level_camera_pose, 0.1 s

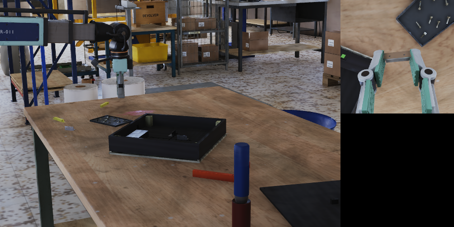R -198 449 2098, -1 100 1, -15 -1 99, 35. Base. Camera 583, -1 25 97, 100 2 0
R450612774499600501485499599035 B500500500

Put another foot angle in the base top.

R458612763499600500463499593025
